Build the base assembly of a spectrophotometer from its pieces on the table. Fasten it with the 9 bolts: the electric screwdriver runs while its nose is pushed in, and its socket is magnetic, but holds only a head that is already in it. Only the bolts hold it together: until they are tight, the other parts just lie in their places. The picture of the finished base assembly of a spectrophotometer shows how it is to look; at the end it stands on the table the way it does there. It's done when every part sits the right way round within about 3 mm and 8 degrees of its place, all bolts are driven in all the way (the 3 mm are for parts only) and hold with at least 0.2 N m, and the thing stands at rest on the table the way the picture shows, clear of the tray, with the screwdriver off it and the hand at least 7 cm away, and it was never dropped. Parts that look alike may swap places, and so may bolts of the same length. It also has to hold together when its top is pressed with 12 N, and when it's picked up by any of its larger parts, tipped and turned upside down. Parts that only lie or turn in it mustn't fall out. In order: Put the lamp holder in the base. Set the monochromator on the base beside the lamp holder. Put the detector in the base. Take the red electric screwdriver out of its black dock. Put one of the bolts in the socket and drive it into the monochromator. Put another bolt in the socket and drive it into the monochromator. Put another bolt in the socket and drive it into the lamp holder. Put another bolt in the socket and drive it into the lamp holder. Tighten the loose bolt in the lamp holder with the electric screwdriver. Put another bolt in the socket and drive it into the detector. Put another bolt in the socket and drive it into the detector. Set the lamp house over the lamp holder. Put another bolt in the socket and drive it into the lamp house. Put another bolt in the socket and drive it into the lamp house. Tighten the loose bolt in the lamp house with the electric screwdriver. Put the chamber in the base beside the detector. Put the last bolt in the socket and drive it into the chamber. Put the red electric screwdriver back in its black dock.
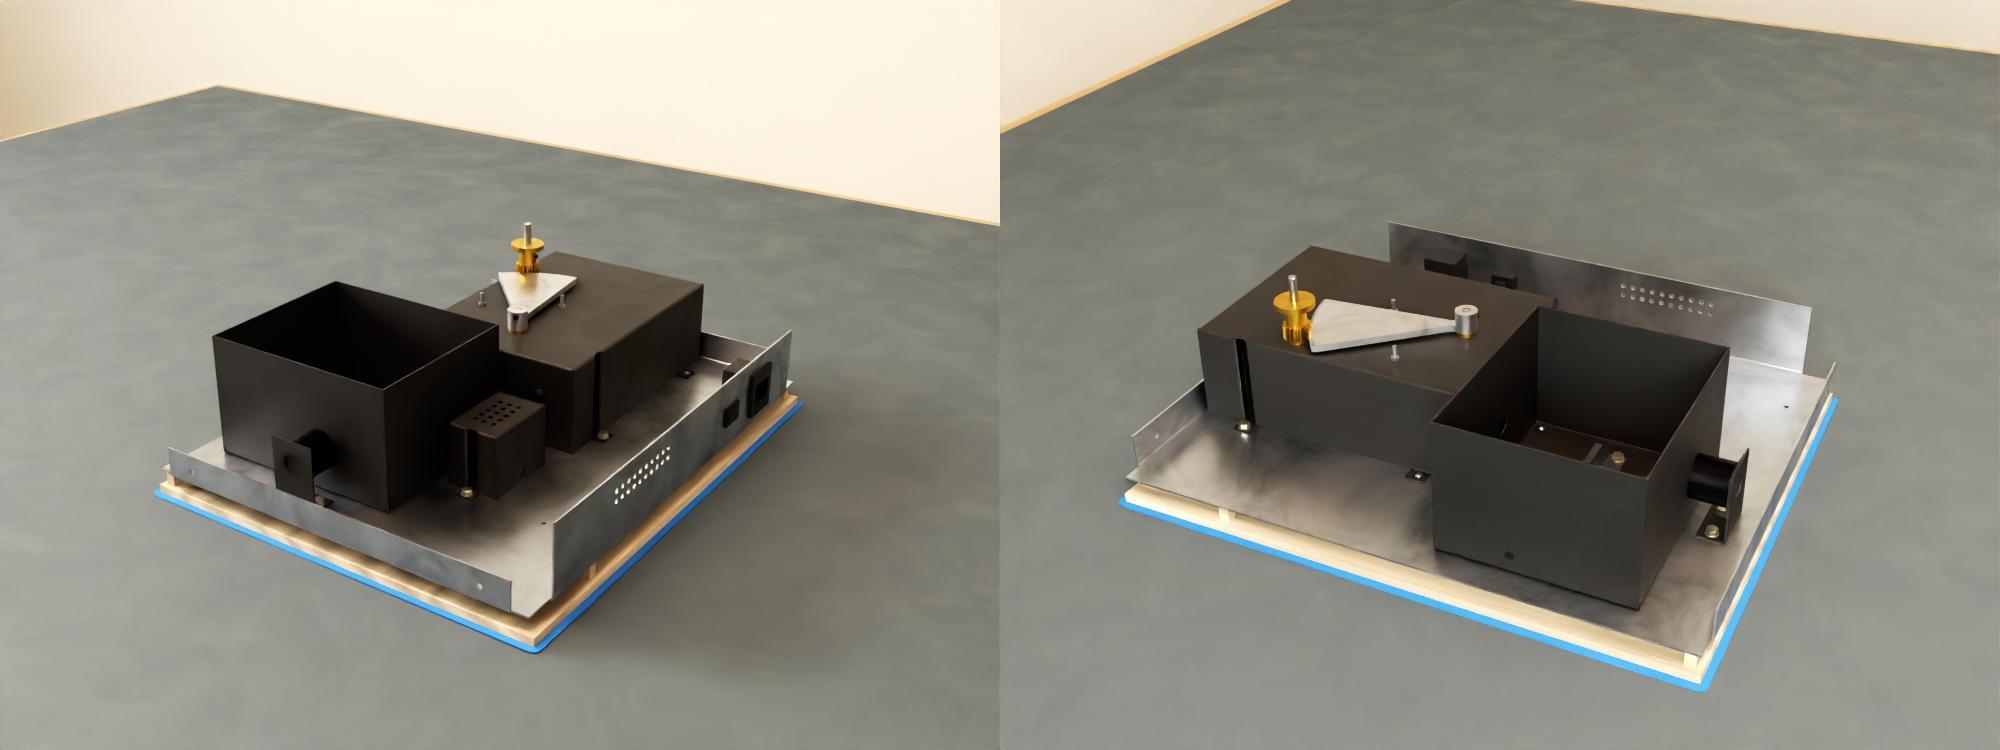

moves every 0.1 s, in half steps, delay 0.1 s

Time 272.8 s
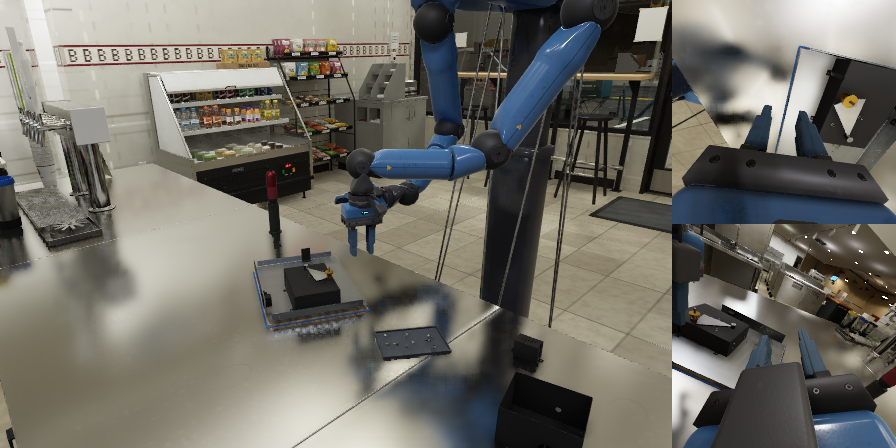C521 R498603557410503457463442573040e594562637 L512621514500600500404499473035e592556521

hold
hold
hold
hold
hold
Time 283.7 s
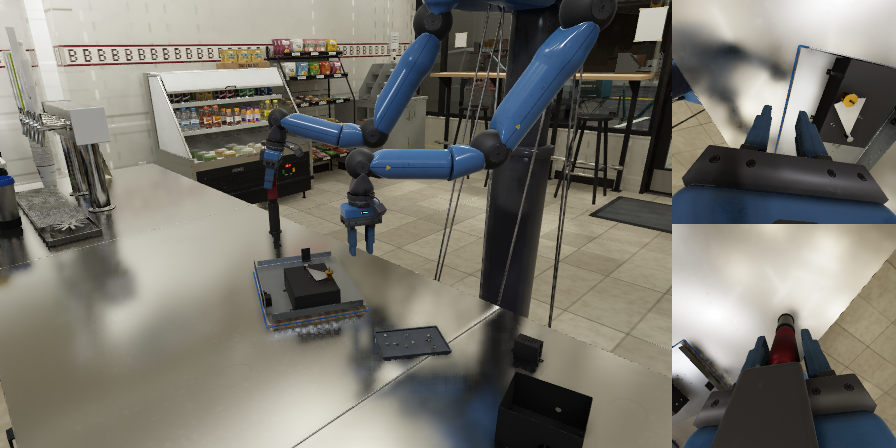C521 R438607631479598502508500600047e528560615 L512621514500600500404500473035e592556521

R502514499
R502512499
R500508500
R500506500
hold
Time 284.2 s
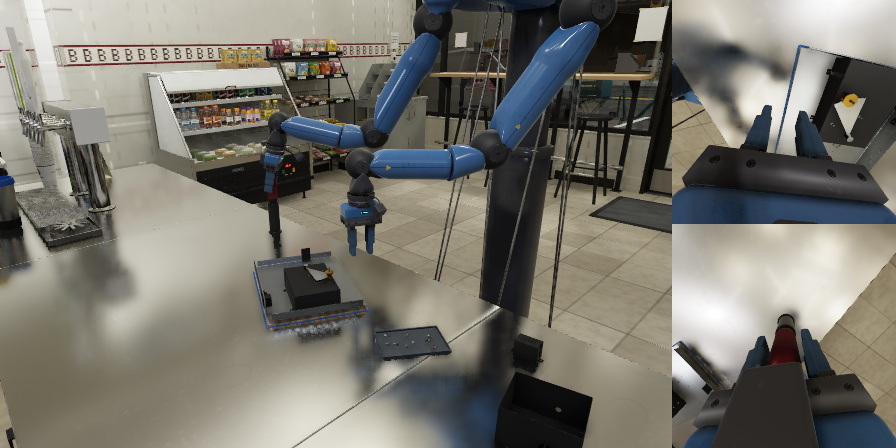C521 R438609631479598502508500600047e528560614 L512621514500600500404500473035e592556521

hold
R500498500500500500460
R500498500500500500460
R500498500500500500460
hold
R500500500500500500461
hold
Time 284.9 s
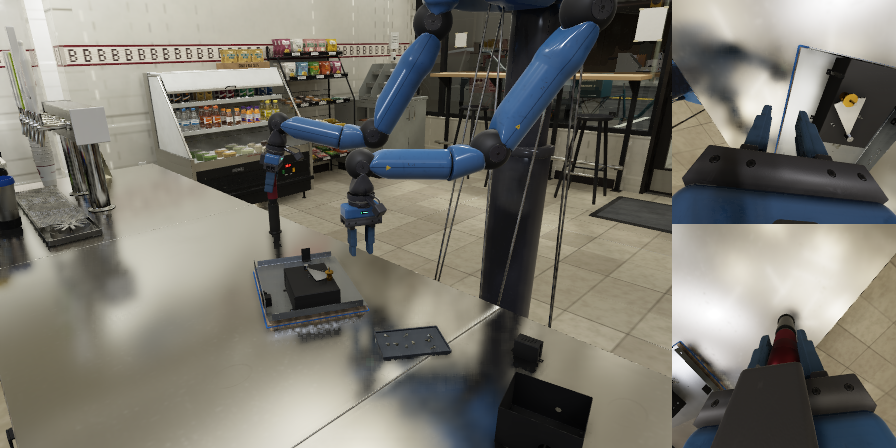C521 R438610631479598502508500600036e528560614 L512621514500600500404500473035e592556521

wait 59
R500498500 L500500497
R500496500 L504500489
R500490500 L510500480500502500475
R502482499 L516500468500504500500
R502472499 L523498453500504500500
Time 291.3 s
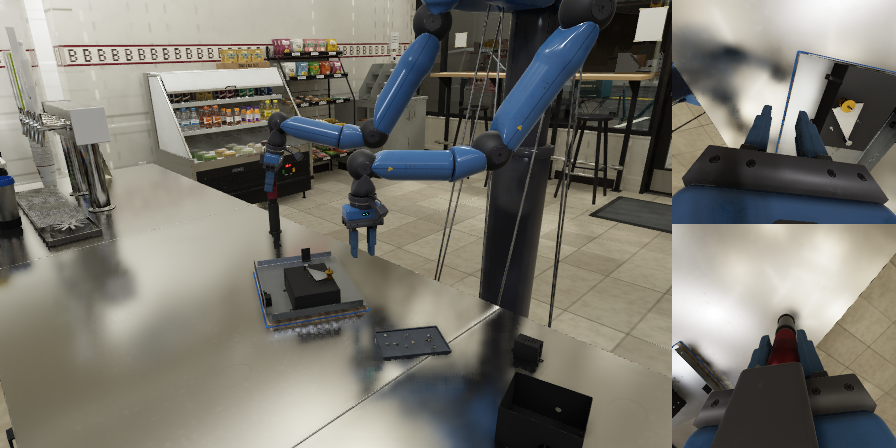C521 R438608631480598502508500600036e528560614 L513621510500600500403500474035e593557519

R502458499 L530498440500504500500
R500448500 L534500432500506500500
R500442500 L534500428500506500500
R500438500 L532500426499506498500
R500434500 L532500426499506498500
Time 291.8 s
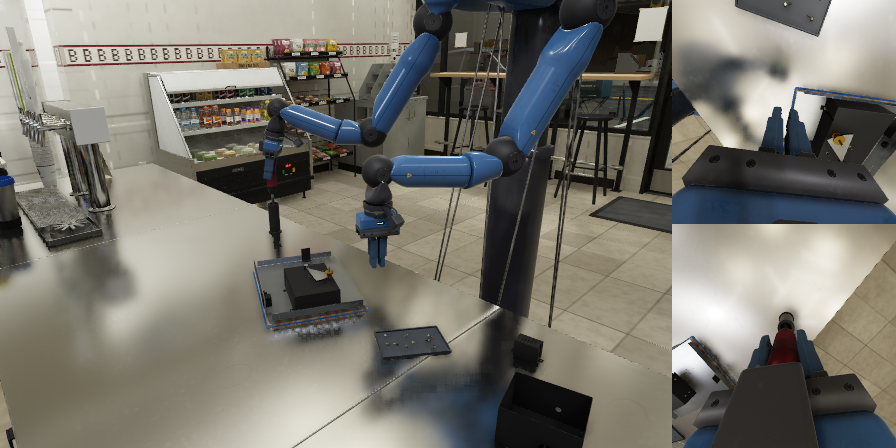C521 R438596630479598502508500600036e527559615 L521621493500600500402500479010e598559515

R500434503 L535500427500506500500
R502434509 L535500427500506500500
R500440517 L532498426499506498500
R499454526 L532498429499506498500
R498470534 L531498435500506500500
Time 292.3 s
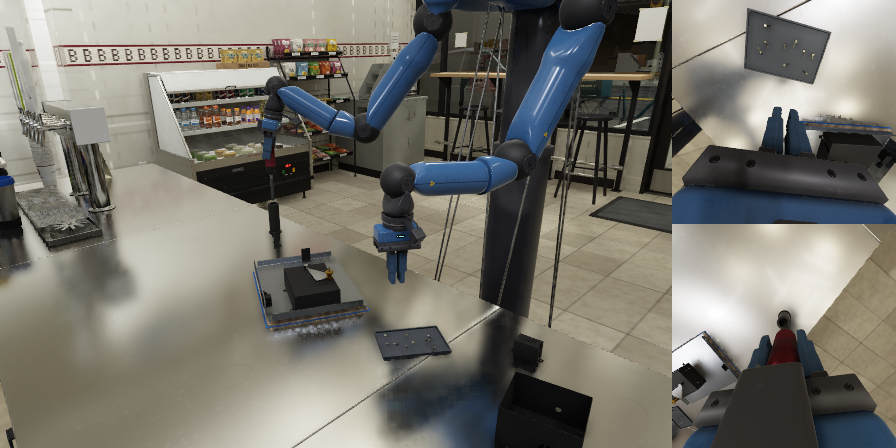C521 R438579634479598502508500600036e521555617 L531621471501600500401501485010e603560506

R499484536 L525500447
R498494531 L519498458498502501500
R498502524 L516498471497502500500
R499504516 L510500483499502498500
R500502507 L504500492
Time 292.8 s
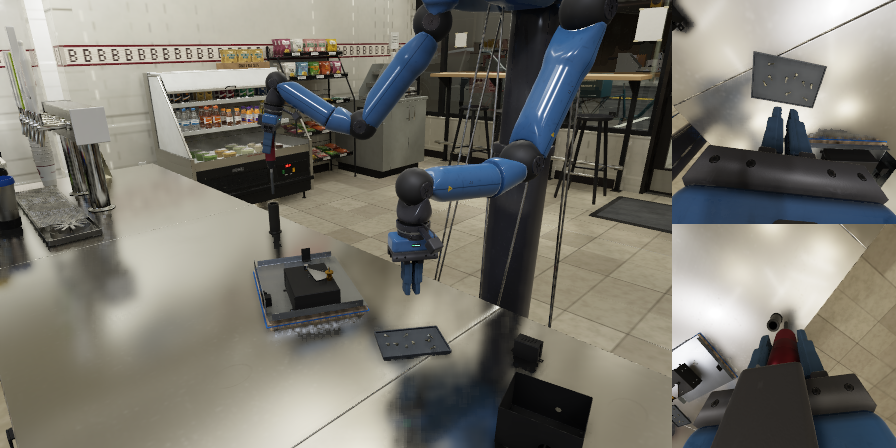C521 R437578642479598502508500600036e519554621 L536621461501600500401501488010e604560502

hold
hold
hold
hold
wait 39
L503502500500496500500
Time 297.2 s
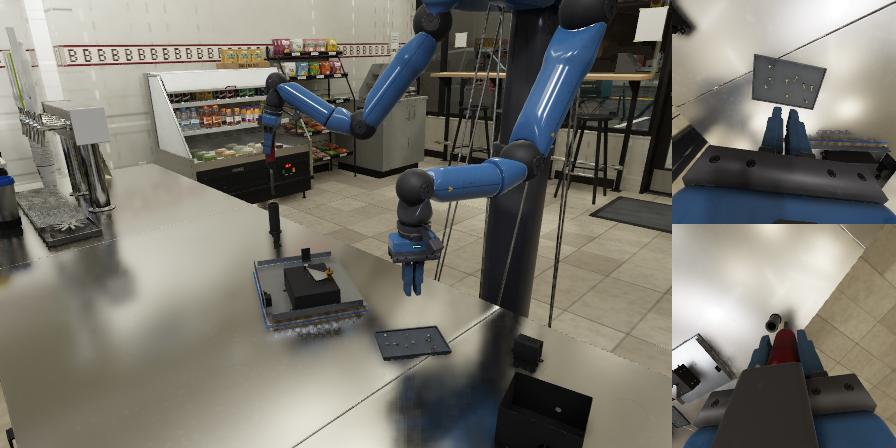C521 R437578642479598502508500600036e520554621 L536621460501600500401501488010e604560502

L504506502500488500500
L505510504500478500500
L508514507500468500500
L512520509500456500500
L513524510501448502500
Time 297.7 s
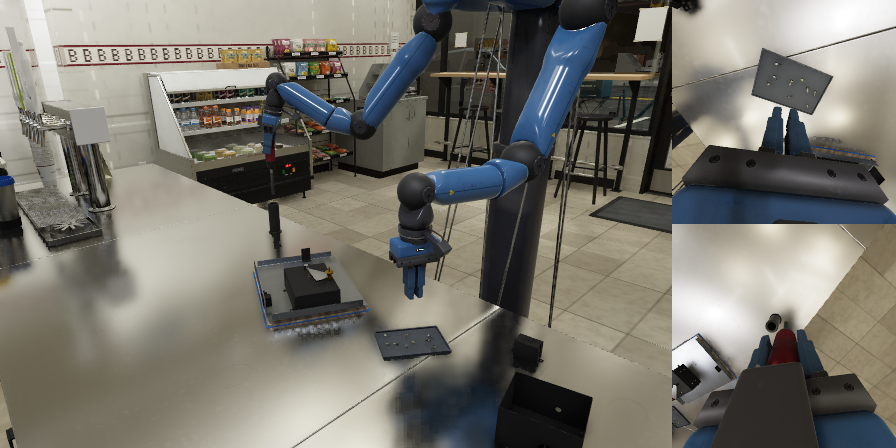C521 R437578642479598502508500600036e520554621 L538625462501600500407501463010e605561503

L513526510501442502500
L514528512500438500500
L514528512500438500500
L514528512500438500500
L514528512500438500500
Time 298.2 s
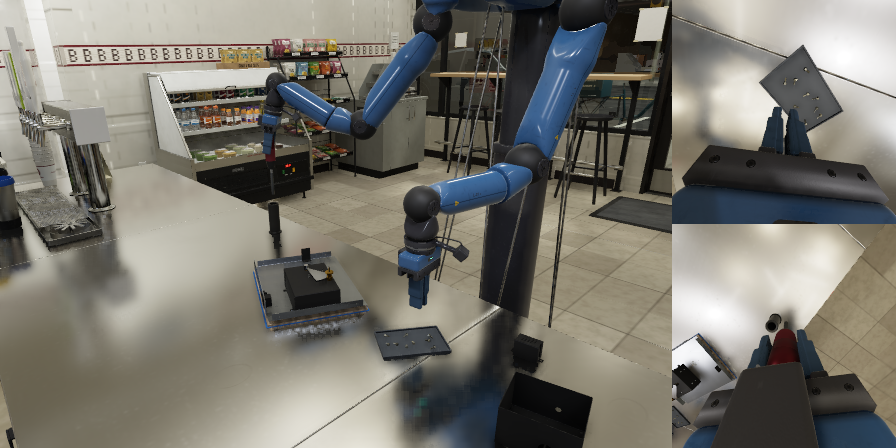C521 R437578642479598502508500600036e520554621 L541632465500600500443500418010e609563506

L515528514500438500500
L512528513500440500500
L512526513500442500500
L512522509500450500500
L510518507500458500500
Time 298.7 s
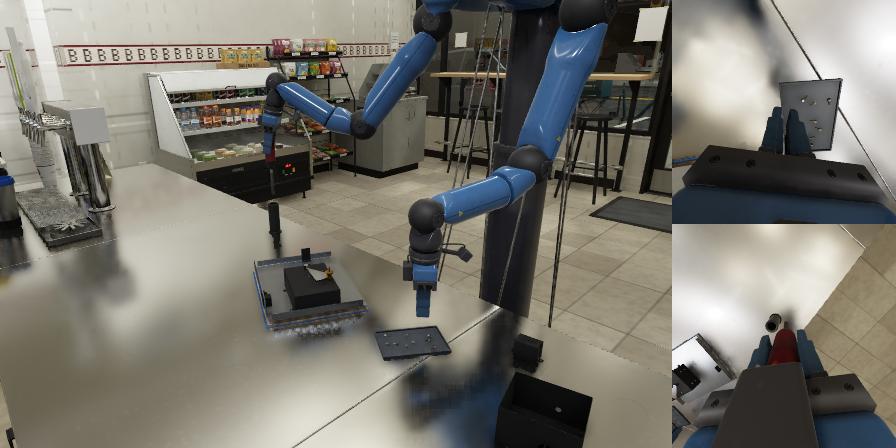C521 R437578642479598502508500600036e520554621 L544639468501600500491500400010e611564508

L506512505498470501500
L504508505500480500500
L502504503500490500500
hold
hold
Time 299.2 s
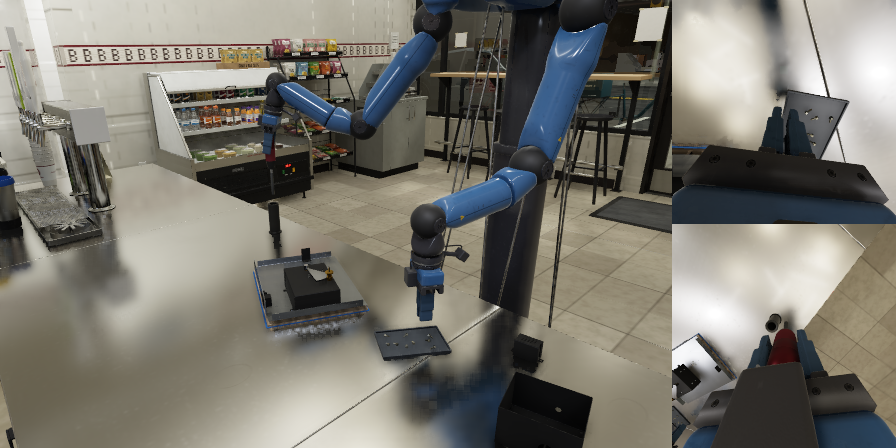C521 R437578642479598502508500600036e520554621 L545642470501600500512500401010e612564509

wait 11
L502502499
L502504499
L500510500
L500516500
L502518499
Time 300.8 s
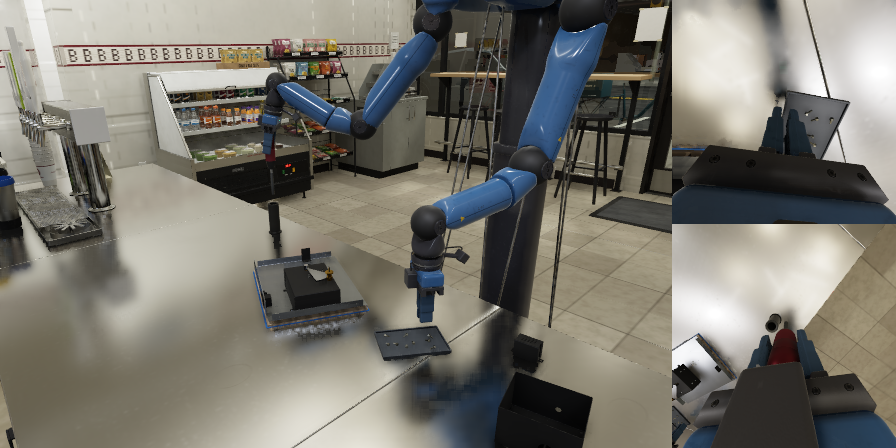C521 R437578642479598502508500600036e520554621 L545644470501600500512500401010e612564508

L502518499
L500516500
L500512500
L502510499
L502506499
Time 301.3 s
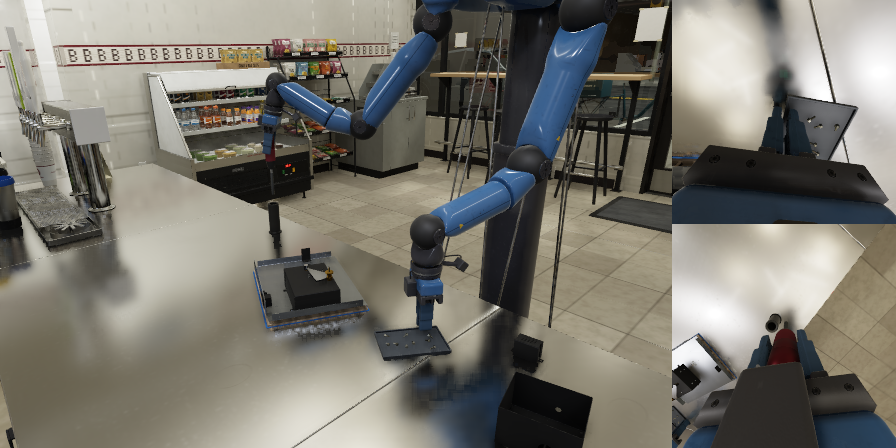C521 R437578642479598502508500600036e520554621 L545649469501600500512500401010e610563507

L500504500
L501504502500500500490
hold
hold
hold
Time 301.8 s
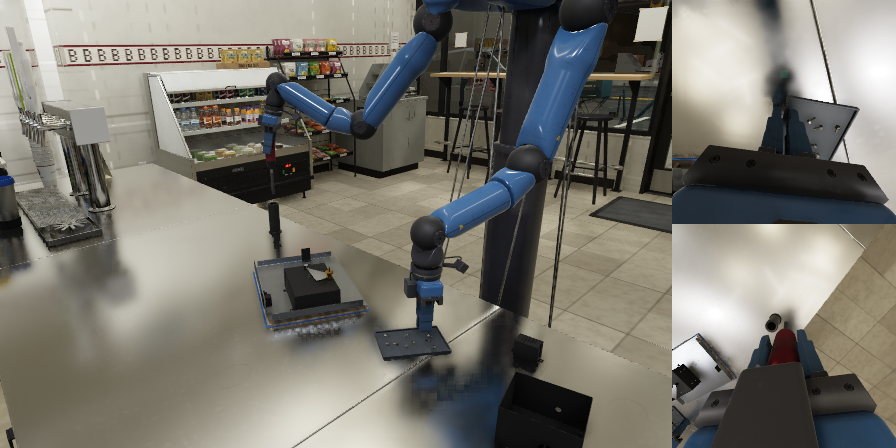C521 R437578642479598502508500600036e520554621 L545649469500600499512499401010e610563507

hold
hold
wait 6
L504504502
L505504504
L508504507
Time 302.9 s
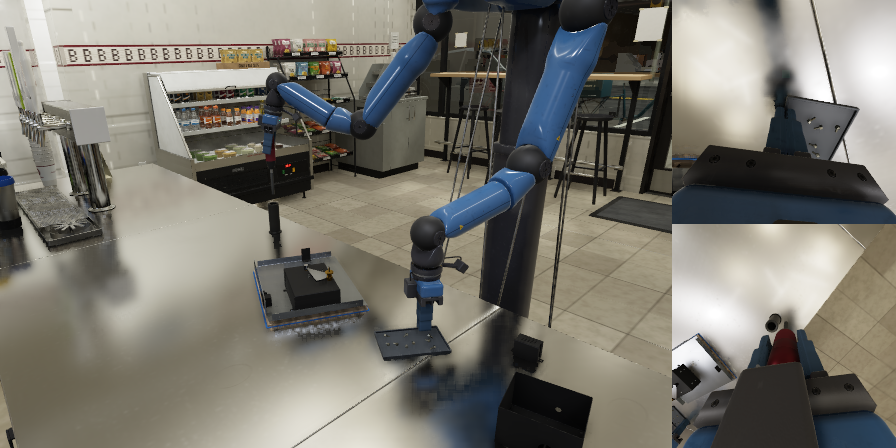C521 R437578642479598502508500600036e520554621 L545649469500600499512499401003e611563507

L511504512
L516504518
L521504524
L524504529
L529502533
